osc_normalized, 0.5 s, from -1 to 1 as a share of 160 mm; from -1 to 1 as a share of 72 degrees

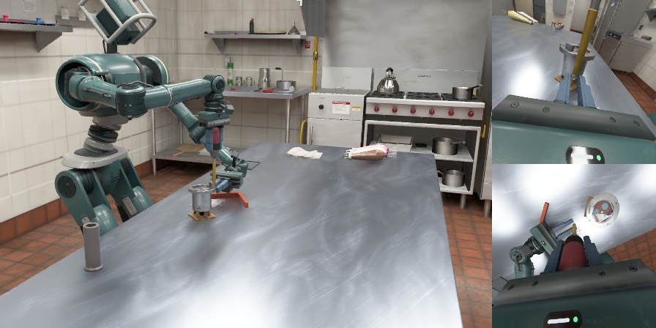R 482 -105 220, 2 -1 -100, -33 -95 1, 36. L 481 -96 71, -7 -99 -11, -100 7 0, 14. Base. Camera 1095 -1598 553, -31 92 -24, 95 32 1

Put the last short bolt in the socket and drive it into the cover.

[-0.024, -0.351, 0.316, 0.000, 0.000, 0.000, 1.00, -0.009, -0.086, 0.005, 0.040, 0.000, 0.000, 0.39, 0.000, 0.000, 0.000]
